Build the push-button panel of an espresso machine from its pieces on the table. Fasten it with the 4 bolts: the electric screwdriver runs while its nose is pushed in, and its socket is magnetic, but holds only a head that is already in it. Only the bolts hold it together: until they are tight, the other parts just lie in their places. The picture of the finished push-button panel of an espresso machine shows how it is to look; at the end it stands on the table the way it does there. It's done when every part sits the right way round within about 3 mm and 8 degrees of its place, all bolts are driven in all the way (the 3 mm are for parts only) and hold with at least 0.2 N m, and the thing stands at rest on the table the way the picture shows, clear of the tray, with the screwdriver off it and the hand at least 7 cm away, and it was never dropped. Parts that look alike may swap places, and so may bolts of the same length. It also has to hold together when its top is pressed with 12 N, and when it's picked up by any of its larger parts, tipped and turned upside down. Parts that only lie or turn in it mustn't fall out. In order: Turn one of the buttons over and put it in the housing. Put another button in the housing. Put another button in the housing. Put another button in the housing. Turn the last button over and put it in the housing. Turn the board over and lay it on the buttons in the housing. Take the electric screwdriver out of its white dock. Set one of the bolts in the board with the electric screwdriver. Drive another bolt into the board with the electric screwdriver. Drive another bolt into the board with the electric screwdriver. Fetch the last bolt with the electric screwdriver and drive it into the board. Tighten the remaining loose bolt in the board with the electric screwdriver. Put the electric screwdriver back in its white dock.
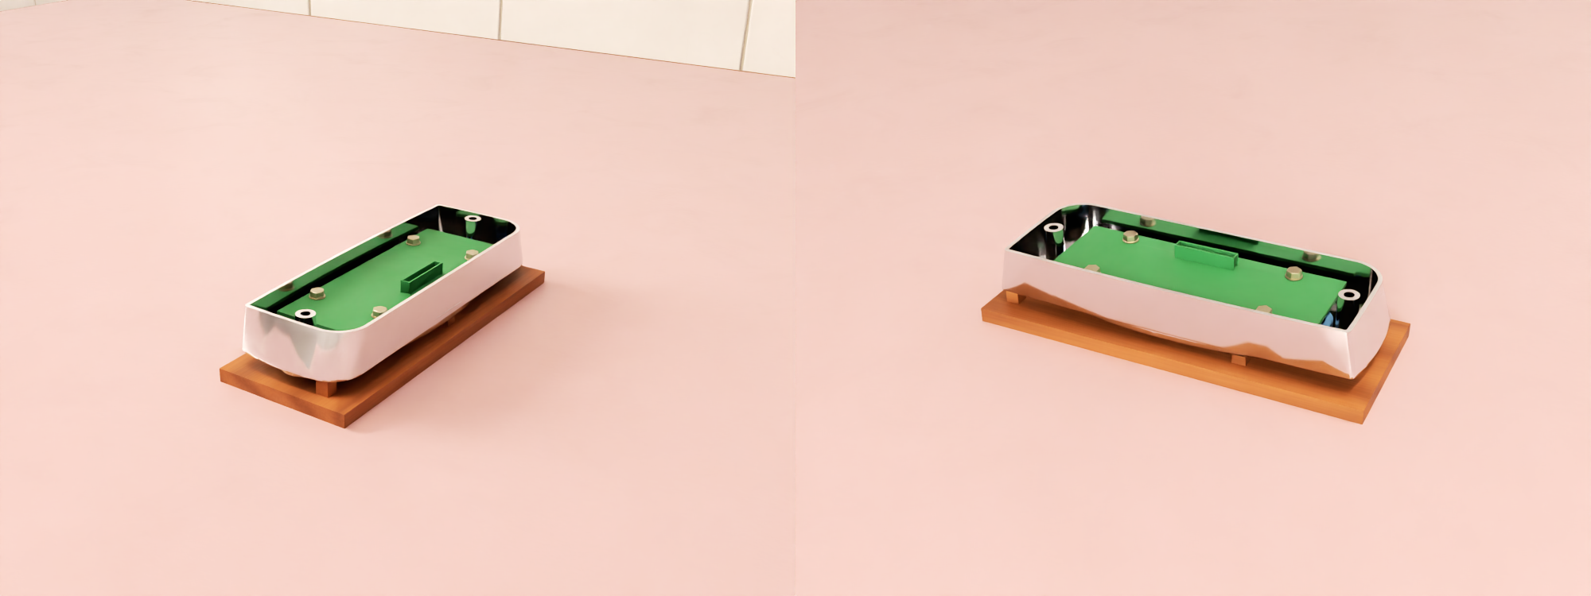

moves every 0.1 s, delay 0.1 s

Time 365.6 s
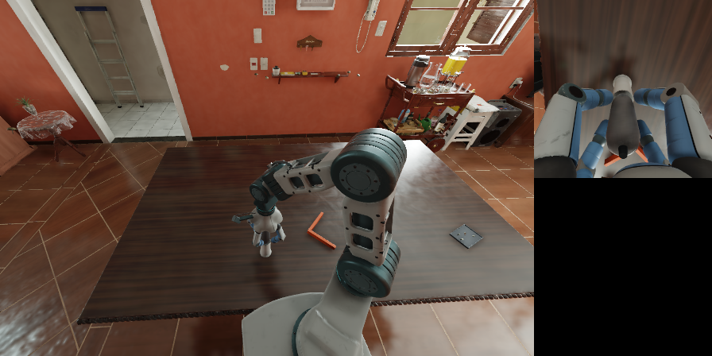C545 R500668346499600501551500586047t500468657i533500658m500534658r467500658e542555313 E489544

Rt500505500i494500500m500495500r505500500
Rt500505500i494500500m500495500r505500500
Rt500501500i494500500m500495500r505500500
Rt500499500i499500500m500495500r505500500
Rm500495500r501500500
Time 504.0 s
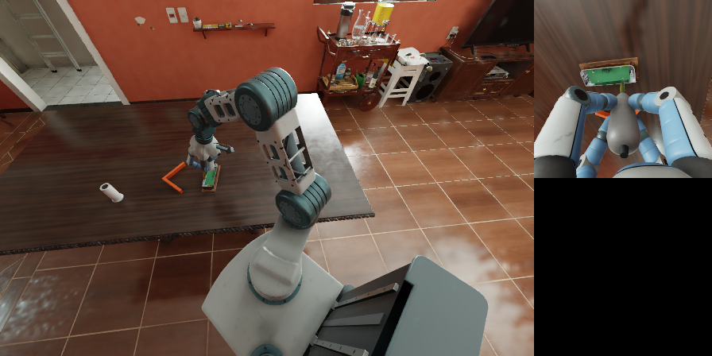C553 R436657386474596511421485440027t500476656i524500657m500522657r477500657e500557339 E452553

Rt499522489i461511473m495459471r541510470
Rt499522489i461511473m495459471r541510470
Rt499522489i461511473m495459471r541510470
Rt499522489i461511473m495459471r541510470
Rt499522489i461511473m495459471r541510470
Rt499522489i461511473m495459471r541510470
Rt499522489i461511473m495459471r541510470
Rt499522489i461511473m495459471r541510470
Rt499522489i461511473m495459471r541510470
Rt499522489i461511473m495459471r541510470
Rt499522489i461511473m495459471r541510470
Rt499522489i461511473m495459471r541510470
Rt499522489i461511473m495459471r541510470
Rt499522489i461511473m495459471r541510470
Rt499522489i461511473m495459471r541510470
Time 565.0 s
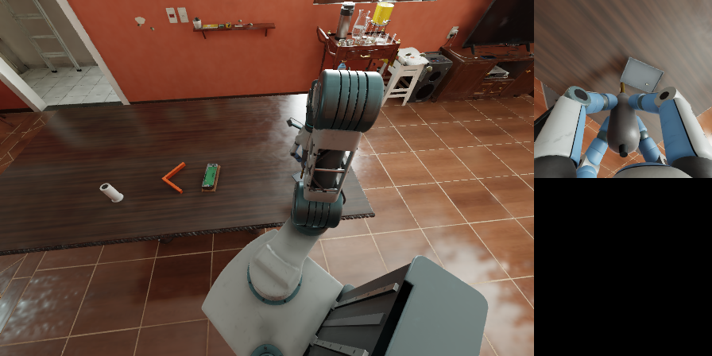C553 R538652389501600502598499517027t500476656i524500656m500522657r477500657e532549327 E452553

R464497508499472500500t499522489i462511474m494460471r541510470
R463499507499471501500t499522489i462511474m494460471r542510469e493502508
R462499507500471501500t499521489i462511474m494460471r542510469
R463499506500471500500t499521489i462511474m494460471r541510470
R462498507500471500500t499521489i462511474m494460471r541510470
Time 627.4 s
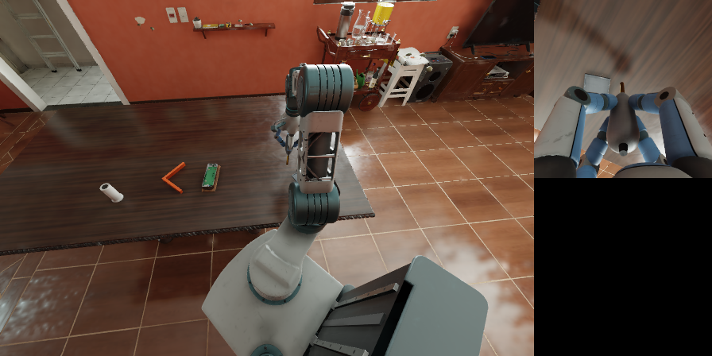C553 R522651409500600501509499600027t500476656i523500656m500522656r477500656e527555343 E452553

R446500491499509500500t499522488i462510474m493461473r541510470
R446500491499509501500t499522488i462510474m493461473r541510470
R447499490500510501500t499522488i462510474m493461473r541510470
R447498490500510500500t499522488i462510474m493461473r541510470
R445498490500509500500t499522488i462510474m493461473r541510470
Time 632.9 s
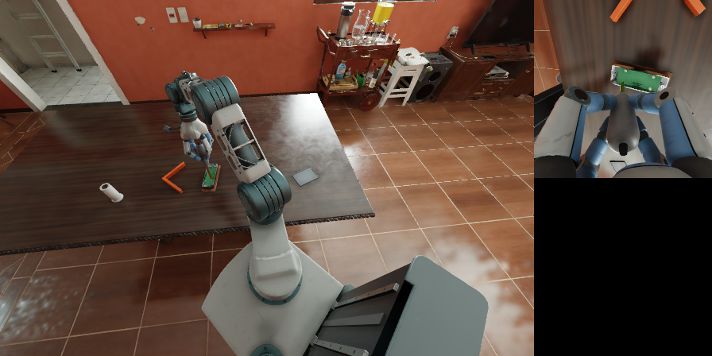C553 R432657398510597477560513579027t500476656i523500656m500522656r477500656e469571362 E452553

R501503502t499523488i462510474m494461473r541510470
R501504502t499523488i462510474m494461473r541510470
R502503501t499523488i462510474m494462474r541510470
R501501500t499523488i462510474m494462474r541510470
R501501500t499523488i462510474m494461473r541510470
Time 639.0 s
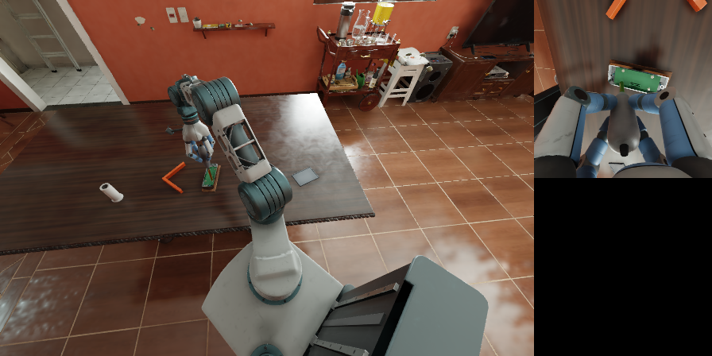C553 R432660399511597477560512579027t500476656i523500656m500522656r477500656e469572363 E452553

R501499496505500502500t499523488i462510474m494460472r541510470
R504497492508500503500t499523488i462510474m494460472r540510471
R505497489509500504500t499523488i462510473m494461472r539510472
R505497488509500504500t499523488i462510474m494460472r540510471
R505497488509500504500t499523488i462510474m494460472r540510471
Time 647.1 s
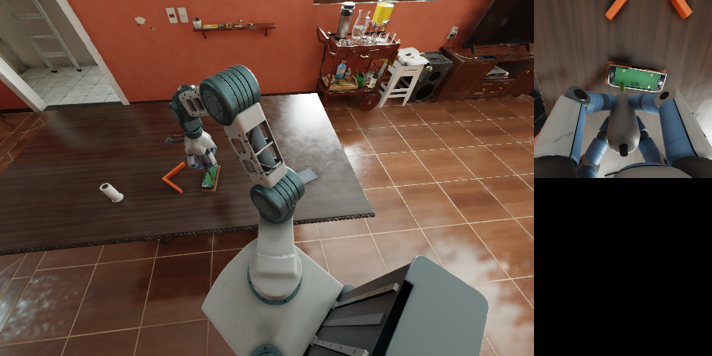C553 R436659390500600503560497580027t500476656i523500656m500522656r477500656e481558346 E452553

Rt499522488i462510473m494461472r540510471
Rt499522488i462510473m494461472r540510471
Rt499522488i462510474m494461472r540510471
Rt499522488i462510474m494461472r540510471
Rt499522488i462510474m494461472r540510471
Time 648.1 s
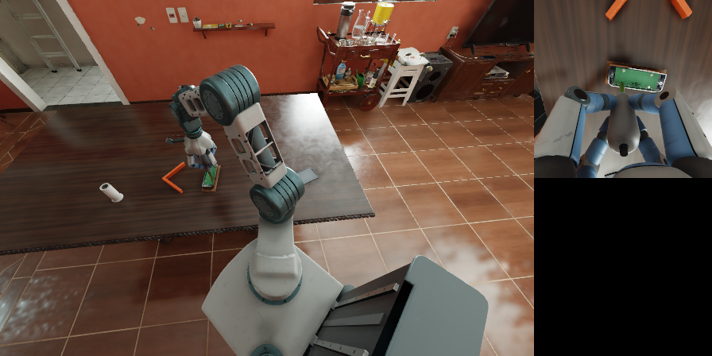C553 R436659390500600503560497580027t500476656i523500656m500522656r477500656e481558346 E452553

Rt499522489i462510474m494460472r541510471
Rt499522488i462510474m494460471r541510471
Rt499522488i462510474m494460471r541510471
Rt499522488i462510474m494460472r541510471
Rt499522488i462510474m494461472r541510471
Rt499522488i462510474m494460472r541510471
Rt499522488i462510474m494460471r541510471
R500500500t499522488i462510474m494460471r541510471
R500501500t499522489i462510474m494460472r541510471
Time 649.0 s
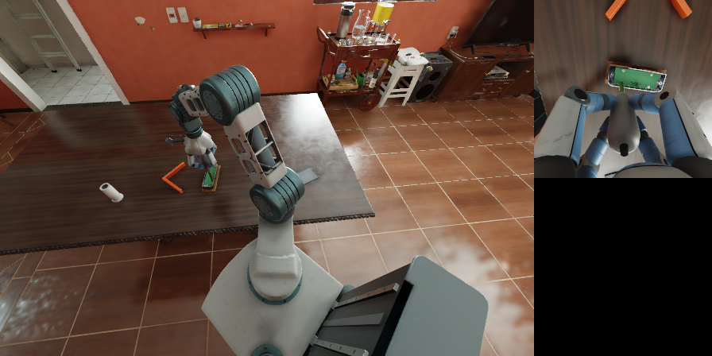C553 R436659390500600503560498580027t500476656i523500656m500522656r477500656e481558346 E452553

Rt499522488i462510474m494461472r540510471
R500502499t499522488i462510474m494461472r540510472
R500503500t499522489i462510474m494460472r540510472
R500503500t499522488i462510474m494460472r540510471
R500504500t499522488i462510474m494461472r540510471
R500504500t499522488i462510473m494461472r540510471
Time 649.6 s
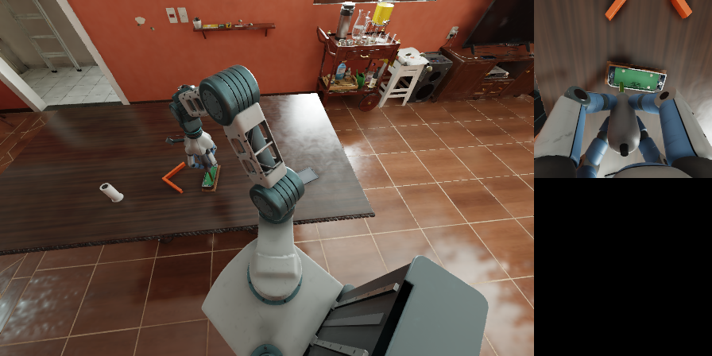C553 R436660390500600503560497580027t500476656i523500656m500522656r477500656e481558346 E452553

R500504500t499522488i462510474m494461472r540510472
R501504500t499522488i462510474m494461472r540510472
Rt499522488i462510474m494461472r540510472
Rt499522488i462510474m494461472r540510472
Rt499522489i462510474m494461472r540510472
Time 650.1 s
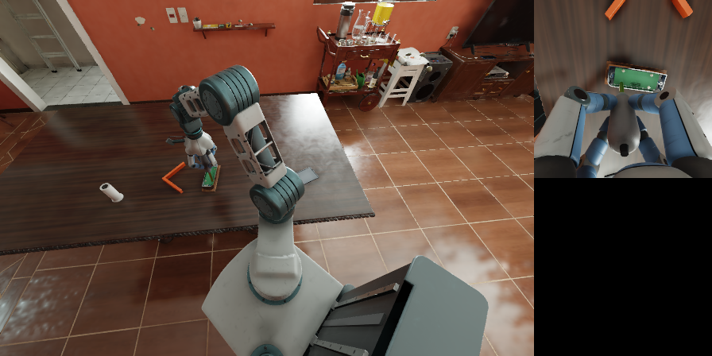C553 R436660390500600503560497580027t500476656i523500656m500522656r477500656e481558346 E452553

R500503500t499522489i462510474m494461472r540510472
R499504500t499522489i462510474m494461472r540510472
Rt499522489i462510474m494461472r540510472
Rt499522488i462510474m494461472r540510472
Rt499522488i462510474m494461472r540510472
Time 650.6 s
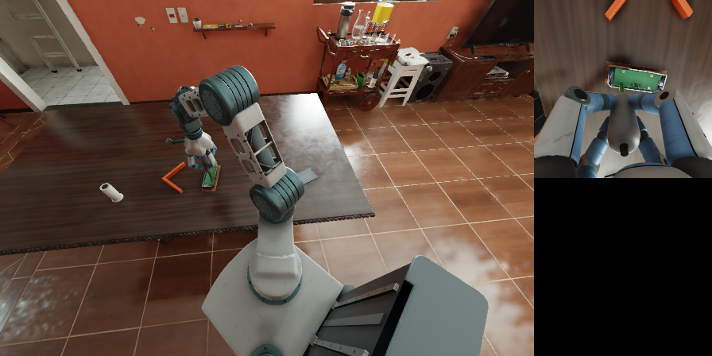C553 R435660390500600503560497580027t500476656i523500656m500522656r477500656e481558346 E452553

R501503499t499522488i462510474m494461472r540510472
Rt499522488i462510474m494461472r540510472
R500504500t499522489i462510474m494461472r540510472
R500504500t499522488i462510474m494461472r540510471
Rt499522488i462510474m494461472r540510471
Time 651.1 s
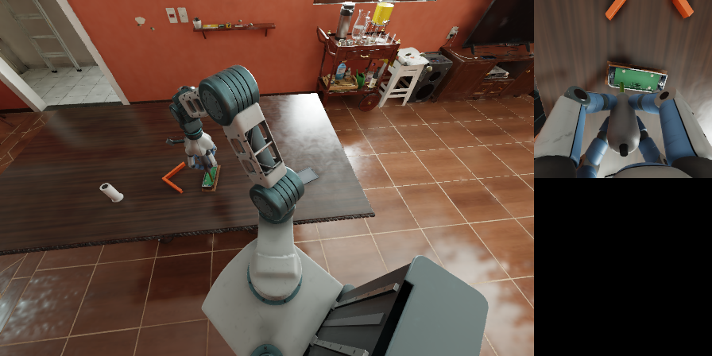C553 R436660390500600503560497580027t500476656i523500656m500522656r477500656e481558346 E452553

Rt499522488i462510474m494461472r540510472
Rt499522489i462510474m494461473r540510472
Rt499522489i462510474m494461473r540510472
Rt499522488i462510474m494461472r540510471
Rt499522488i462510474m494461472r540510471
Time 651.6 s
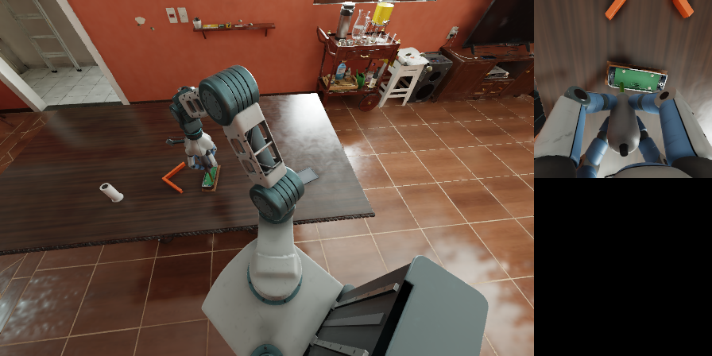C553 R436661390500600503560497580027t500476656i523500656m500522656r477500656e481558346 E452553

Rt499522488i462510474m494461472r540510471
Rt499522488i462510474m494461472r540510471
Rt499522488i462510474m494461472r540510471
R501504500t499522489i462510474m494462473r540510472
Rt499522489i462510474m494461473r540510472
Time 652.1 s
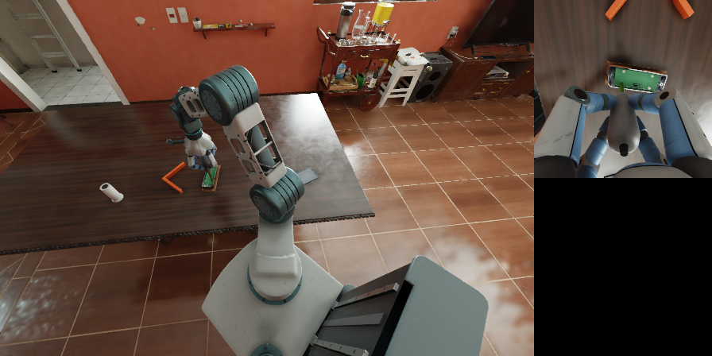C553 R436661390500600503560497580027t500476656i523500656m500522656r477500656e481558346 E452553

Rt499522488i462510474m494461472r540510472
Rt499522488i462510474m494461472r540510472
Rt499522489i462510474m494461473r540510472
Rt499522489i462510474m494461473r540510472
Rt499522489i462510474m494461473r540510472
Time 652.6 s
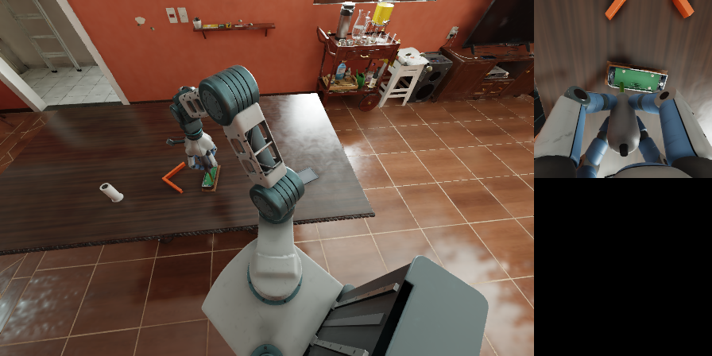C553 R436661390500600503560497580027t500476656i523500656m500522656r477500656e481558346 E452553

Rt499522488i462510474m494461472r540510472
Rt499522488i462510474m494461472r540510472
Rt499522489i462510474m494461473r540510472
Rt499522489i462510474m494461473r540510472
Rt499522488i462510474m494461472r540510472
Rt499522489i462510474m494461472r540510472
Rt499522488i462510474m494461472r540510472
Rt499522489i462510474m494461473r540510472
Rt499522489i462510474m494461473r540510472
Rt499522488i462510474m494461472r540510472
Rt499522489i462510474m494461472r540510472
Rt499522489i462510474m494461472r540510472
Rt499522488i462510474m494461472r540510472
Rt499522488i462510474m494461472r540510472
Rt499522488i462510474m494461472r540510472
Rt499522489i462510474m494461473r540510472
Rt499522489i462510474m494461472r540510472
Rt499522489i462510474m494461472r540510472
Rt499522489i462510474m494461472r540510472
Rt499522489i462510474m494461472r540510472
Rt499522489i462510474m494461472r540510472
Rt499522489i462510474m494461472r540510472
Rt499522489i462510474m494461472r540510472
Rt499522489i462510474m494461472r540510472
Rt499522489i462510474m494461472r540510472
Rt499522489i462510474m494461472r540510472
Rt499522489i462510474m494461472r540510472
Rt499522489i462510474m494461472r540510472
Rt499522489i462510474m494461472r540510472
Rt499522489i462510474m494461472r540510472
Rt499522489i462510474m494461472r540510472
Rt499522489i462510474m494461472r540510472
Rt499522489i462510474m494461472r540510472
Rt499522489i462510474m494461472r540510472
Rt499522489i462510474m494461472r540510472
Rt499522489i462510474m494461472r540510472
Rt499522489i462510474m494461472r540510472
Rt499522489i462510474m494461472r540510472
Rt499522489i462510474m494461472r540510472
Rt499522489i462510474m494461472r540510472
Rt499522489i462510474m494461472r540510472
Rt499522489i462510474m494461472r540510472
Rt499522489i462510474m494461472r540510472
Rt499522489i462510474m494461472r540510472
Rt499522489i462510474m494461472r540510472
Rt499522489i462510474m494461472r540510472
Rt499522489i462510474m494461472r540510472
Rt499522489i462510474m494461472r540510472
Rt499522489i462510474m494461472r540510472
Rt499522489i462510474m494461472r540510472
R500503501t499522489i462510474m494461472r540510472
R500501502499500500500t499522489i462510474m494461472r540510472
R500500506495500500500t499522489i462510474m494461472r540510472
R501500513490500500500t499522488i462510474m494461471r540510472
R500502519486500500500t499522488i462510474m494460471r540510471
R500504522483500501500t499522488i462510474m494460471r540510471
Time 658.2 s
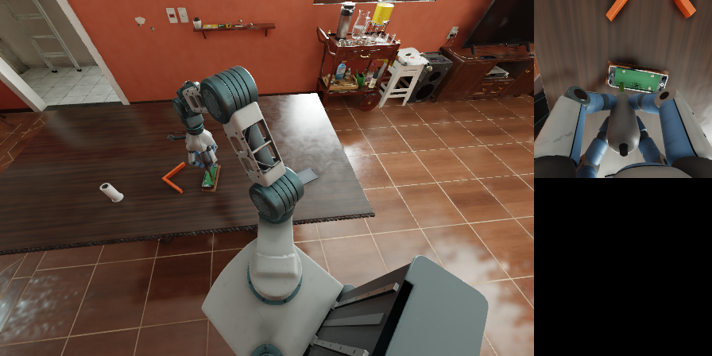C553 R436660394500600491560507580027t500476656i523500656m500522656r477500656e479562354 E452553

R500505521483500501500t499522488i462510474m494460471r540510472
R501506518486500500500t499522488i462510474m494461472r539510472
R499506515488500501500t499522488i462510474m494461472r540510472
R499506513489500501500t499522489i462510474m494461472r540510472
R502503509493500500500t499522488i462510474m494461472r540510472
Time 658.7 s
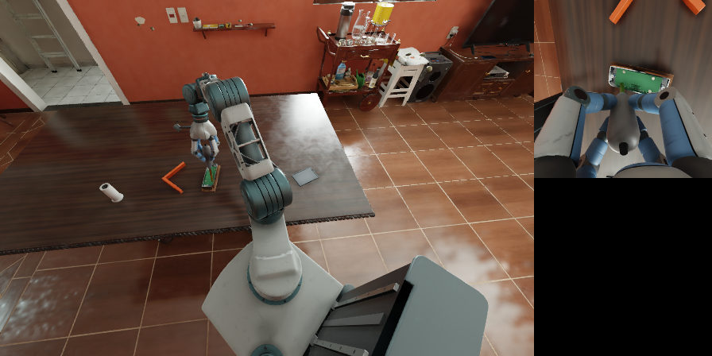C553 R435662402499595468560526576027t500476656i523500656m500522656r477500656e475574369 E452553

R503499503t499522488i462510474m494461472r539510472
R501490497502500500500t499522488i462510474m494460471r540510471
R500483494506500500500t499522488i462510474m494460471r541510470
R501482494509501500500t499522488i462510474m494461471r541510470
R501487500512502500500t499522489i462510474m494461472r541510471
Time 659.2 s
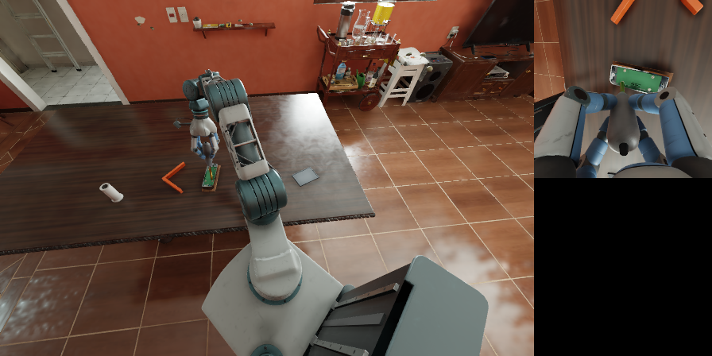C553 R436658402500595469560525576027t500476656i523500656m500522656r477500656e474576370 E452553

R499491508516503500500t499522488i462510474m494461471r540510471
R499493512521504499500t499522488i462510474m494460471r541510471
R500496510520504499500t499522488i462510474m494460471r541510470
R500502507514502499500t499522488i462510474m494461471r541510470
R500506505508501499500t499522488i462510474m494461471r540510471
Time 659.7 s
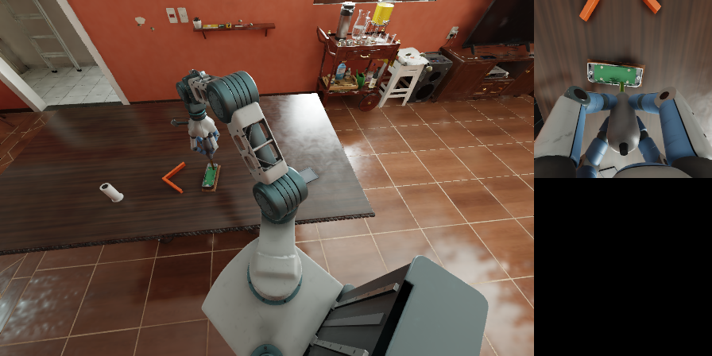C553 R436655407499600499565501576027t500476656i523500656m500522656r477500656e480566358 E452553

Rt499522488i462510474m494460471r540510471
Rt499522488i462510474m494460471r541510471
Rt499522488i462510474m494460471r541510471
Rt499522488i462510474m494461471r541510471
Rt499522488i462510474m494461471r540510471
Rt499522488i462510474m494460471r540510471
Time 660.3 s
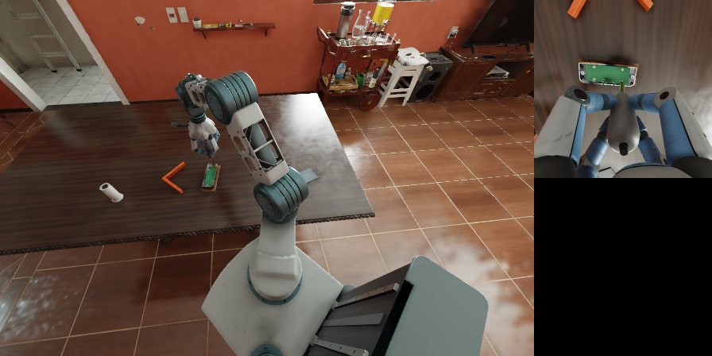C553 R436657408500600503565497576027t500476656i523500656m500522656r477500656e480565355 E452553

Rt499522488i462510474m494460471r541510471
Rt499522488i462510474m494460471r541510471
Rt499522488i462510474m494461471r541510471
Rt499522488i462510474m494461471r540510471
Rt499522488i462510474m494460471r540510471
Rt499522488i462510474m494460471r541510471
Rt499522488i462510474m494460471r541510470
Rt499522488i462510474m494461471r541510471
Rt499522488i462510474m494461471r540510471
Rt499522488i462510474m494460471r540510471
Rt499522488i462510474m494460471r541510471
Rt499522488i462510474m494460471r541510471
Rt499522488i462510474m494461471r541510471
Rt499522488i462510474m494461471r540510471
Rt499522488i462510474m494460471r540510471
Rt499522488i462510474m494460471r541510471
Rt499522488i462510474m494460471r541510471
Rt499522488i462510474m494461471r541510471
Rt499522488i462510474m494461471r540510471
Rt499522488i462510474m494460471r540510471
Rt499522488i462510474m494460471r541510471
R500499500t499522488i462510474m494460471r541510471
Rt499522488i462510474m494461471r541510471
Rt499522488i462510474m494461471r540510471
Rt499522488i462510474m494460471r540510471
Rt499522488i462510474m494460471r541510471
Rt499522488i462510474m494460471r541510470
Rt499522488i462510474m494460471r541510471
Rt499522488i462510474m494461471r540510471
Rt499522488i462510474m494461471r540510471
Rt499522488i462510474m494460471r541510471
Rt499522488i462510474m494460471r541510471
Rt499522488i462510474m494460471r541510471
Rt499522488i462510474m494460471r540510471
Rt499522488i462510474m494460471r540510471
R500500500t499522488i462510474m494460471r541510471
R499502500t499522488i462510474m494461471r541510470
R499502499t499522488i462510474m494460471r541510471
R499502499t499522488i462510474m494460471r540510471
R500502500t499522488i462510474m494460471r540510471
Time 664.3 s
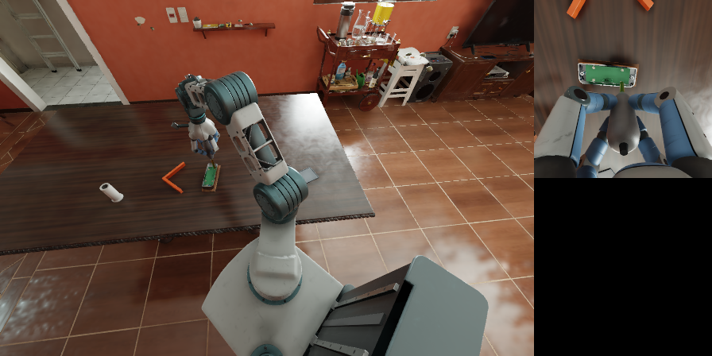C553 R436658408500600503565497576027t500476656i523500656m500522656r477500656e480565355 E452553

R501502500t499522488i462510474m494460471r541510471
R501501500t499522488i462510474m494460471r541510470
R501501499t499522488i462510474m494461471r540510471
Rt499522488i462510474m494461471r540510471
R500501500499500500500t499522488i462510474m494461471r540510471
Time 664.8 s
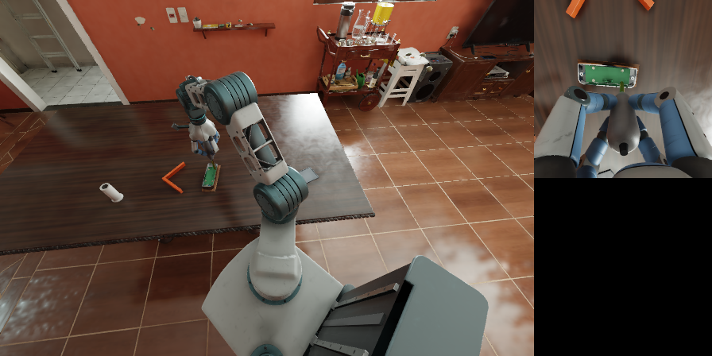C553 R436659408500600503565497576027t500476656i523500656m500522656r477500656e480566356 E452553

R500502500t499522488i462510474m494461471r540510471
R500503500t499522488i462510474m494461472r540510471
R500499500t499522488i462510474m494462472r540510471
R500498500500500500500t499522488i462510474m494462473r540510471
Rt499522488i462510474m494461471r541510471
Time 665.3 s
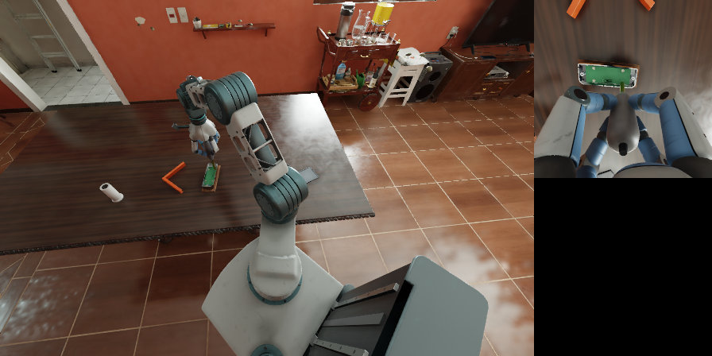C553 R436659408500600503565498576027t500476656i523500656m500522656r477500656e480566356 E452553

R500499500t499522488i462510474m494460471r541510471
Rt499522488i462510474m494460471r540510471
Rt499522488i462510474m494461472r540510471
Rt499522488i462510474m494461472r540510471
R500500500t499522488i462510474m494461472r541510471
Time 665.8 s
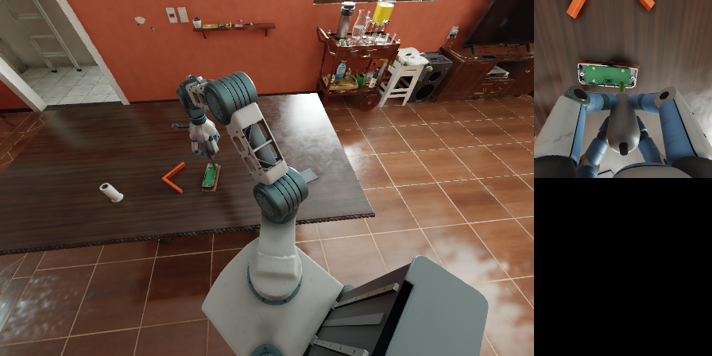C553 R436659408500600503565498576027t500476656i523500656m500522656r477500656e480566356 E452553

R500501500t499522488i462510474m494461472r541510471
R500502500t499522488i462510474m494461472r540510472
R500503499t499522488i462510474m494461472r540510472
R500502499t499522488i462510474m494461472r540510472
R500503499t499522488i462510474m494461472r540510472
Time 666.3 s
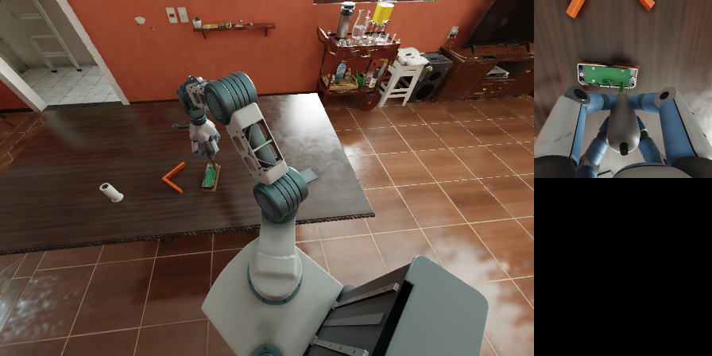C553 R436659408500600503565498576027t500476656i523500656m500522656r477500656e480566356 E452553

R500504500t499522488i462510474m494461472r540510471
R500504500t499522488i462510474m494461473r540510472
R501504500t499522488i462510474m494462472r540510472
R501504500t499522488i462510474m494462472r540510472
R500504500t499522488i462510474m494461472r540510472
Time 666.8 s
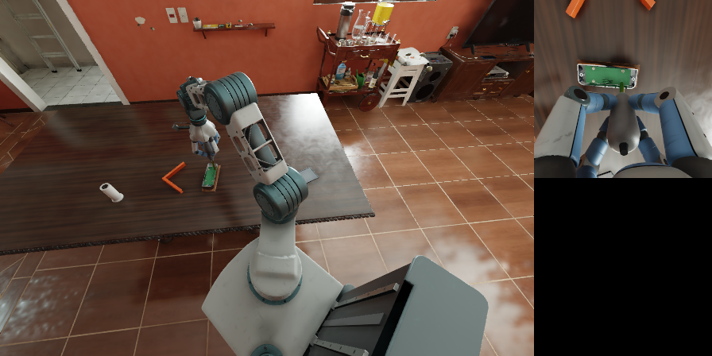C553 R436660408500600503565498576027t500476656i523500656m500522656r477500656e479566356 E452553

R500505499t499522488i462510474m494461472r540510472
Rt499522488i462510474m494461472r540510472
Rt499522488i462510474m494462473r540510472
Rt499522488i462510474m494462473r540510472
Rt499522488i462510474m494462473r540510472
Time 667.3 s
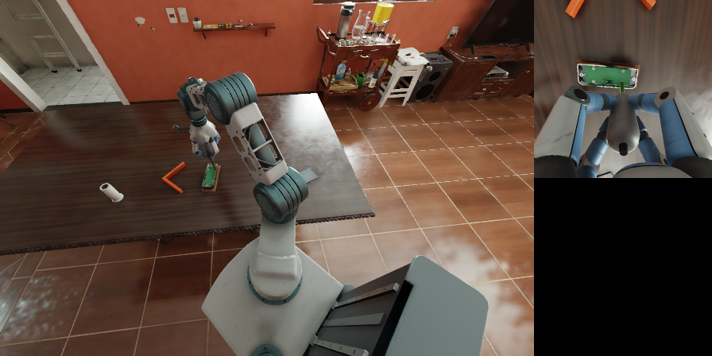C553 R436660408500600503565498576027t500476656i523500656m500522656r477500656e479566356 E452553

Rt499522488i462510474m494461472r540510472
Rt499522488i462510474m494461472r540510472
Rt499522488i462510474m494462473r540510472
R500504500t499522488i462510474m494462473r540510472
Rt499522489i462510474m494462473r540510472
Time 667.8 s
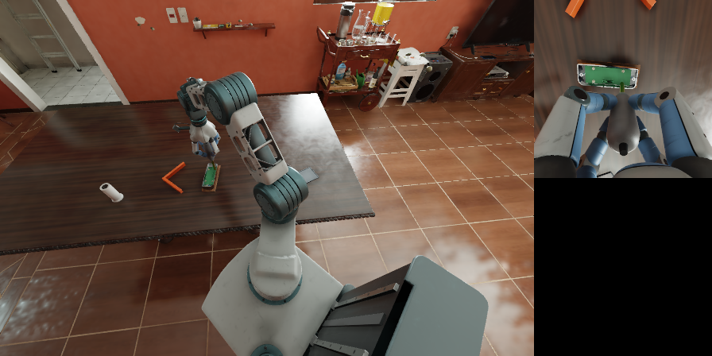C553 R436660408500600503565498576027t500476656i523500656m500522656r477500656e479566356 E452553

Rt499522488i462510474m494461472r540510472
Rt499522488i462510474m494461472r540510472
Rt499522488i462510474m494462472r540510472
Rt499522488i462510474m494462473r540510472
Rt499522488i462510474m494462473r540510472
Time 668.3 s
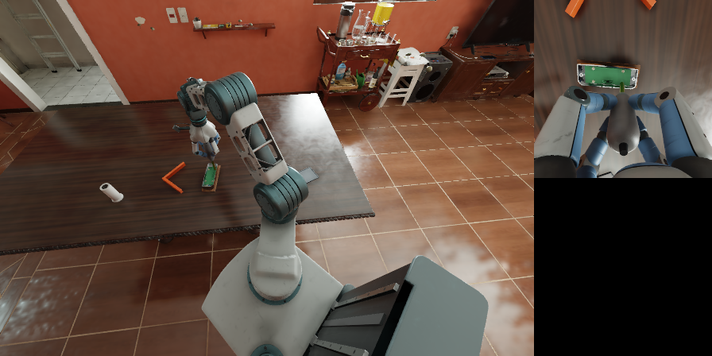C553 R436661408500600503565498576027t500476656i523500656m500522656r477500656e479566356 E452553

Rt499522488i462510474m494461472r540510472
R500504500t499522488i462510474m494461472r540510472
Rt499522488i462510474m494462473r540510472
Rt499522488i462510474m493463474r539510472
Rt499523488i462510474m494462473r539510472
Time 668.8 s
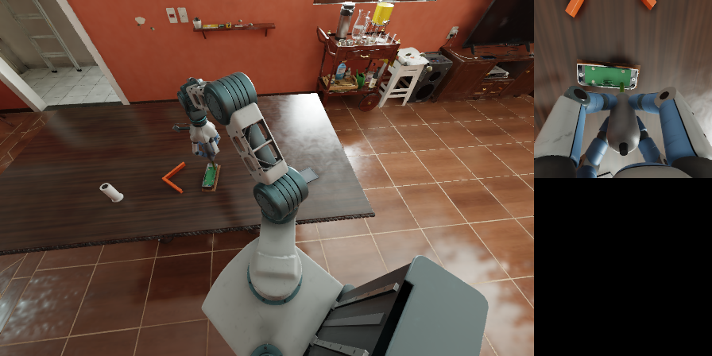C553 R436661408500600503565498576027t500476656i523500656m500522656r477500656e479566356 E452553

R501504500t499523488i462510474m494461472r540510472
Rt499522488i462510474m494461472r540510472
Rt499522488i462510474m494462473r540510472
Rt499523488i462510474m494462473r539510472
Rt499523488i462510474m494462473r539510472
Rt499522488i462510474m494462473r540510472
Rt499522488i462510474m494462473r540510472
Rt499522488i462510474m494462473r540510472
R500504500t499523488i462510474m494461472r539510472
R500505500t499523488i462510474m494461472r539510472
Rt499523488i462510474m494462473r540510472
R500505500t499522488i462510474m493463474r539510472
Rt499522488i462510474m494462473r539510472
Rt499522488i462510474m494462473r539510473
